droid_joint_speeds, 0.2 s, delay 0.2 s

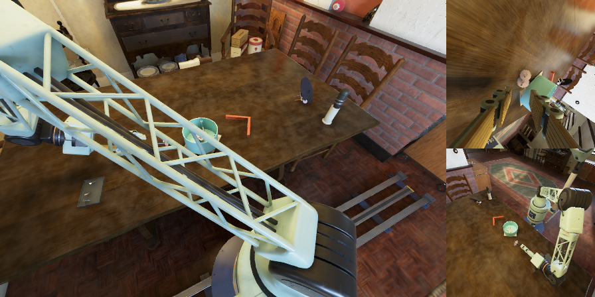R joints -43 57 86 -34 91 -138, 646 311 77, -11 -87 -48, 37 -49 79, 40. Torso joints 7. Base. Camera 49 180 669, 56 -25 -79, -41 -91 0

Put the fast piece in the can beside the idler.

[0.02, 0.02, 0.11, -0.08, -0.08, 0.02, 0.77, 0.000, 0.000, 0.000, 0.00]
